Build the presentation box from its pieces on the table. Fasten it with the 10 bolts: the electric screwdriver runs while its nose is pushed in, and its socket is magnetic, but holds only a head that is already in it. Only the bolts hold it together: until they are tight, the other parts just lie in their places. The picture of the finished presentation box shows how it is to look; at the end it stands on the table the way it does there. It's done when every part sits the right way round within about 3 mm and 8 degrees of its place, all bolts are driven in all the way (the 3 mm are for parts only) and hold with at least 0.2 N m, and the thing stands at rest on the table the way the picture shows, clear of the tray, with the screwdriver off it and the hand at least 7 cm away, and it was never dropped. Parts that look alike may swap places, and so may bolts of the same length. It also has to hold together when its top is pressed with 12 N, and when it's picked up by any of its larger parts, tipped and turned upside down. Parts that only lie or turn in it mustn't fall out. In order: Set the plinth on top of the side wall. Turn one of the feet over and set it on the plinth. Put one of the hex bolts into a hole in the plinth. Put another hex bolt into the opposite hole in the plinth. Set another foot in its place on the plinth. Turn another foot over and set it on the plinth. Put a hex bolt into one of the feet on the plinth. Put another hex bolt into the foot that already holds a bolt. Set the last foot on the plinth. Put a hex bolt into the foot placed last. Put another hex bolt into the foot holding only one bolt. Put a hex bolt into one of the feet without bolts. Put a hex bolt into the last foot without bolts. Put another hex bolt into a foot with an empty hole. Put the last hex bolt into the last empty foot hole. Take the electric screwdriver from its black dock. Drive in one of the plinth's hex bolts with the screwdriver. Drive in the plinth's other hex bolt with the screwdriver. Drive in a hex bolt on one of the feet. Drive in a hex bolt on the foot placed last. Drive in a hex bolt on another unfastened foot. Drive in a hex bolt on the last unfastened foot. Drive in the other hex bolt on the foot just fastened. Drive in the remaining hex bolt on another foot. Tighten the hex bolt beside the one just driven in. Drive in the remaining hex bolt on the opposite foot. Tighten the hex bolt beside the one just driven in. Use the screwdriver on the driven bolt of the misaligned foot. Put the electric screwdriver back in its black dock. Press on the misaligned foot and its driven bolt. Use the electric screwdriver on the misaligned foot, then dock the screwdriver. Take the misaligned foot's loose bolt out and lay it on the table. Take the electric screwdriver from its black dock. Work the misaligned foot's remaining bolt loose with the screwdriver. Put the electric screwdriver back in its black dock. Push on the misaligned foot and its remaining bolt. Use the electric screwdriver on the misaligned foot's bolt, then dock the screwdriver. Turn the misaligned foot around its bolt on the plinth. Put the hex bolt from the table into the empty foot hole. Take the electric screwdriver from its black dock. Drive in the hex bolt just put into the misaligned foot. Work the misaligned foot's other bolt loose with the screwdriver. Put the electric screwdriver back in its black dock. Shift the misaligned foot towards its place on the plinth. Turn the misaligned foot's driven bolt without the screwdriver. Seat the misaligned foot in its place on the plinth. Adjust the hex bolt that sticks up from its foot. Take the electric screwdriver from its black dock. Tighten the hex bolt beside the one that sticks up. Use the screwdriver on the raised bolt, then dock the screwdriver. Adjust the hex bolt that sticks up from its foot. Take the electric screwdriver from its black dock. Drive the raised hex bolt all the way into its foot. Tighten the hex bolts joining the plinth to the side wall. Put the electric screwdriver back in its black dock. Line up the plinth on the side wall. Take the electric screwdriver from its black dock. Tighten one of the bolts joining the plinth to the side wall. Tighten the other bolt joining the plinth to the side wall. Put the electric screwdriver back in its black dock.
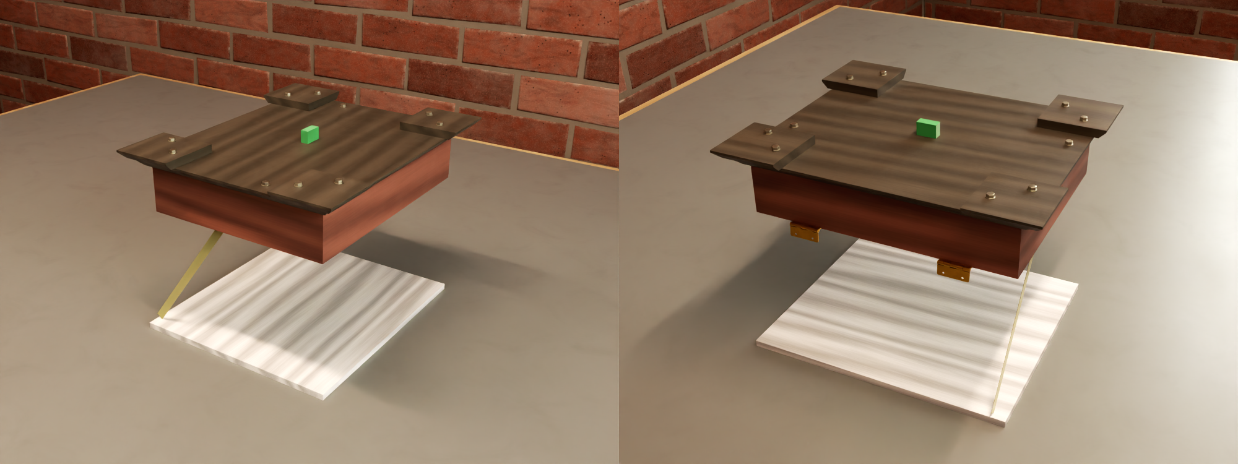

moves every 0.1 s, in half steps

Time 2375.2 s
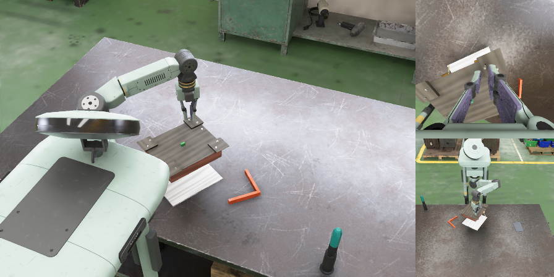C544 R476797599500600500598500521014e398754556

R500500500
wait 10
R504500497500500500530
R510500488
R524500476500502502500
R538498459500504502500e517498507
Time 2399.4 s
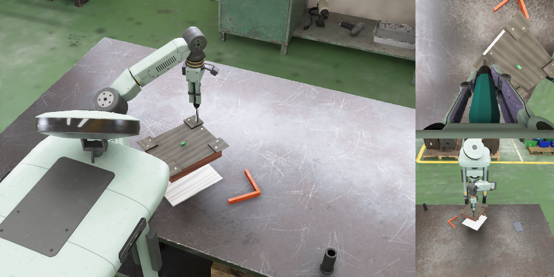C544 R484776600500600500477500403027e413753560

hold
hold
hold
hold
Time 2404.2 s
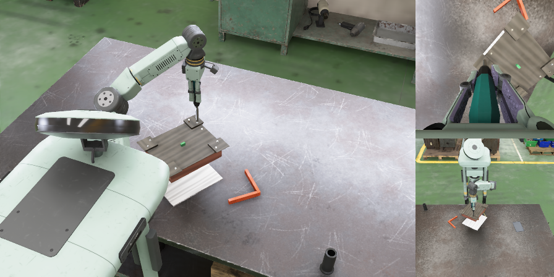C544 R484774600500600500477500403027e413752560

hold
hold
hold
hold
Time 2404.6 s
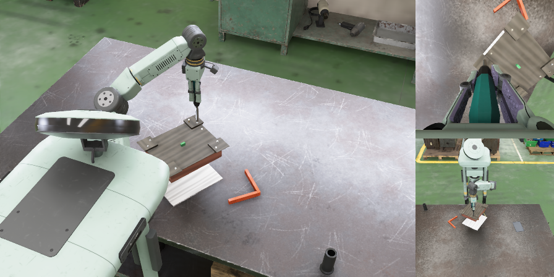C544 R484774600500600500477500403027e413752560

R500496500
R500492500
R500486500
R500478498
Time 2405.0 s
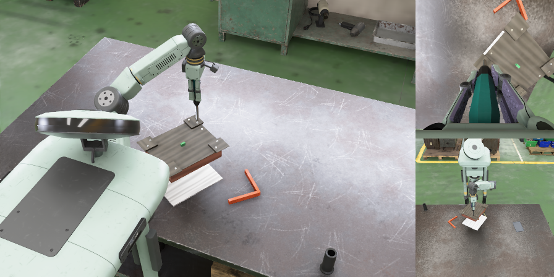C544 R484773600500600500477500403027e414751560

R498474498500490500500
R496478499500474500500
R493486497500454500500
R491492497500436500500
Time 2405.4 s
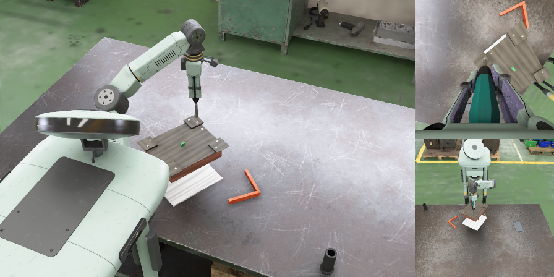C544 R483769600500600500500500400027e414749558

R489496496500426500500
R487496498500420500500
R487498498500420500500
R487498498500418500500
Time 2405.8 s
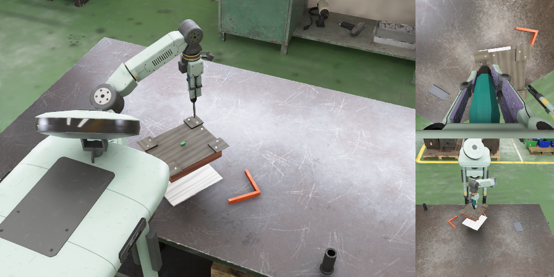C544 R481769600500600500547500412027e412745556

R487498496500418500500
R489496496500420500500
R489498496498420500500
R489498498500420500500
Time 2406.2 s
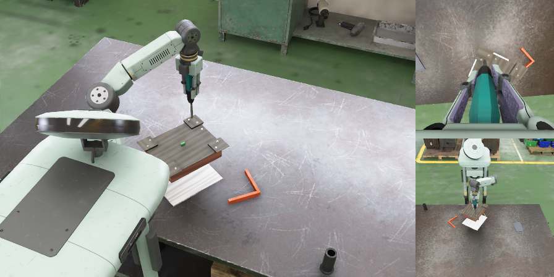C544 R479769599500600499588500452027e409741553

R489498498500420500500e490492491
R487498496500424500500e489502498
R489498498500436500500
R494498499500454500500
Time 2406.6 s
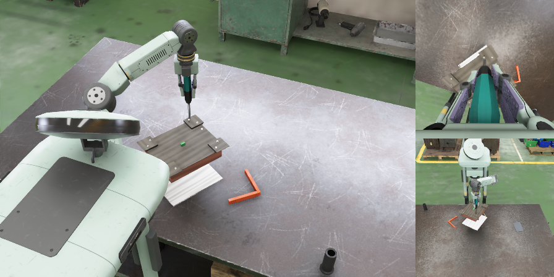C544 R476769599500600499600500507027e407741551

R498496498500472500500
R498498498500488500500
hold
hold
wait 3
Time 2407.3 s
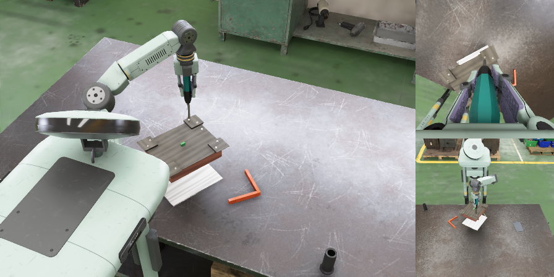C544 R476769599500600499599500515027e406739550

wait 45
R500500502
hold
R499502504
R499504506
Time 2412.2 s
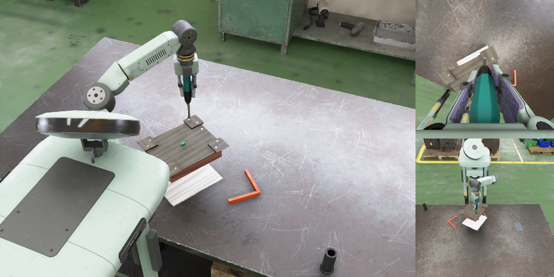C544 R476769599500600499599500515027e407740551

R499506506
R499506506
R499504506
R499504506
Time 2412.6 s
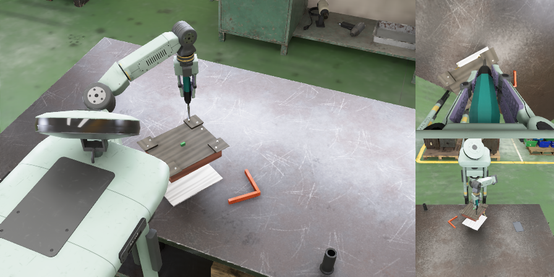C544 R476771601500600499599500515027e407740551

R499504504
R498504500
R500502498
R500502500
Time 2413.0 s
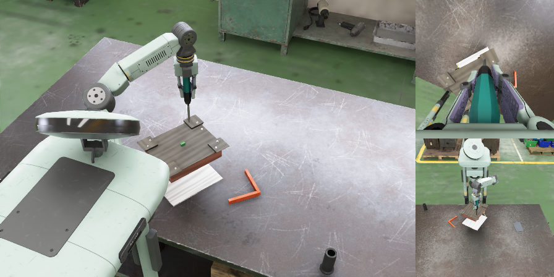C544 R476772601500600499599500515027e406741551

R502502500
R500502500
hold
R500500500
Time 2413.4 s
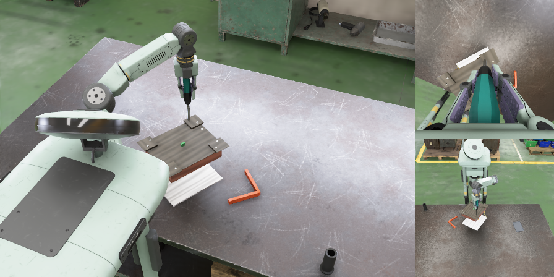C544 R476772601500600499599500515027e406741552

hold
R500500500
hold
hold
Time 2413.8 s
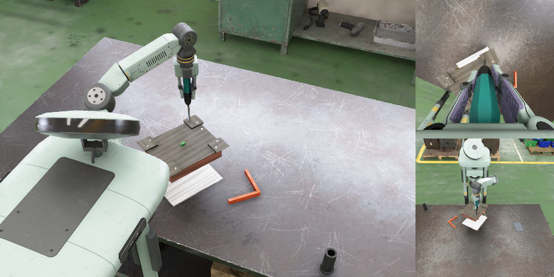C544 R476773601500600499599500515027e406741552

hold
hold
hold
hold
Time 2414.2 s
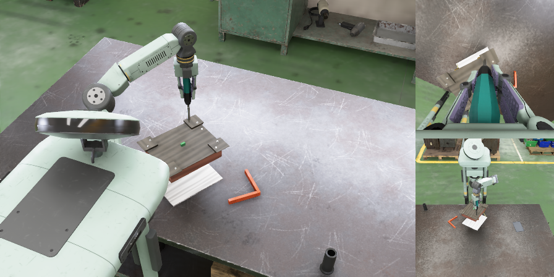C544 R476773601500600499599500515027e406741552

hold
R500502500
R500500500
hold
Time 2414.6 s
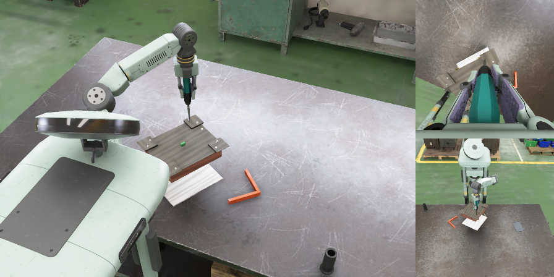C544 R476773601500600499599500515027e406741552

hold
hold
R500502500
R500500500
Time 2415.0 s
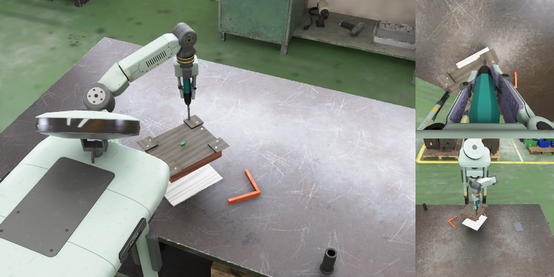C544 R476773601500600500599500515027e406741552

hold
hold
hold
hold
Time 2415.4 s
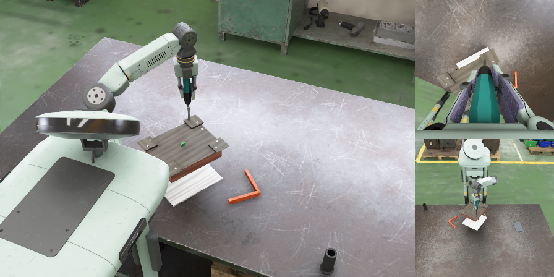C544 R476773601500600500599500515027e406741552

hold
hold
hold
hold
